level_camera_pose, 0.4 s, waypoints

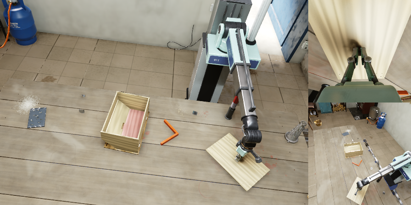R 591 1310 746, 1 100 -1, -79 0 -62, 7. Base. Camera 1339, 6 75 65, 100 -8 0
R648827437501600499421500438007 B500500500

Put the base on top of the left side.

R647813437501600499421500438000
